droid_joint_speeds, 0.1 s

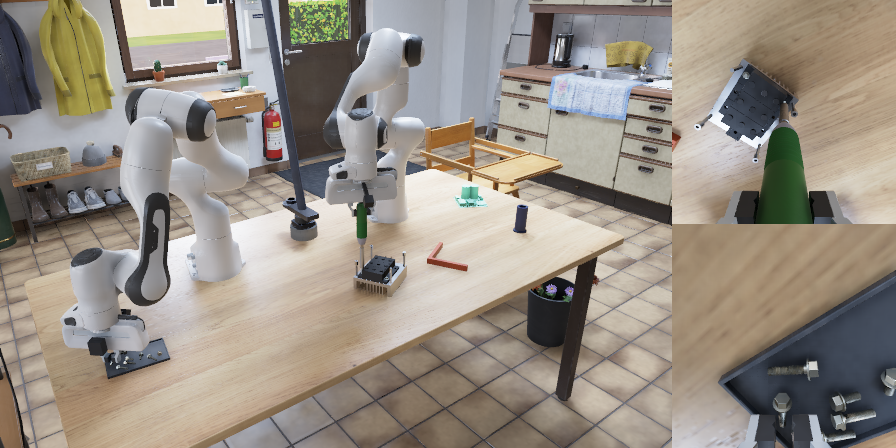R joints -26 31 -23 135 35 20 -39, 346 -760 23, 0 -1 -100, 64 76 -1, 10. L joints 21 5 28 126 -4 49 26, 423 -46 251, 1 -1 -100, -42 -91 0, 30. Camera 1549 -870 845, -76 50 -41, 56 83 -3

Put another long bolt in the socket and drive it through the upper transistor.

[-0.02, 0.02, 0.03, -0.01, 0.02, -0.02, -0.02, 0.88, 0.00, 0.02, 0.00, 0.01, -0.02, -0.03, 0.01, 1.00]
